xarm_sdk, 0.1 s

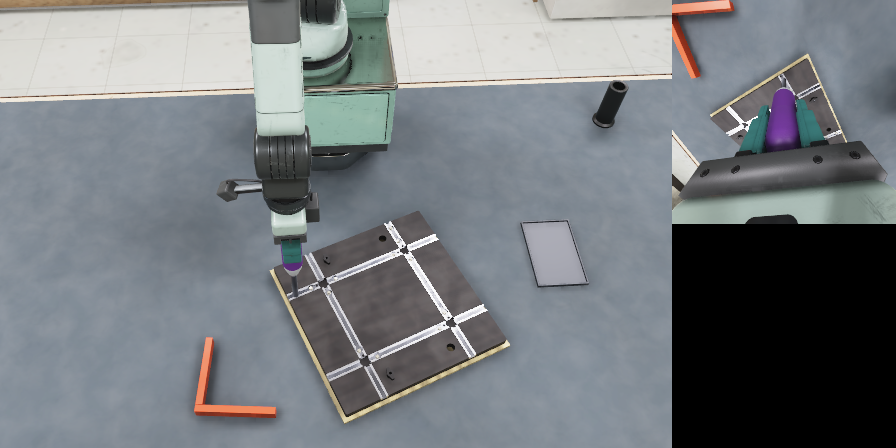R 400 -71 181, 0 0 -100, -100 -4 0, 34. Camera 1001 -31 1071, -58 3 -81, 5 100 0
arm.set_servo_cartesian([400.2, -71.5, 180.9, -180.0, -0.1, -87.7])
arm.set_gripper_position(309)

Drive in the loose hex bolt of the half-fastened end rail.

arm.set_servo_cartesian([399.5, -71.4, 177.7, -180.0, -0.1, -87.8])
arm.set_gripper_position(222)
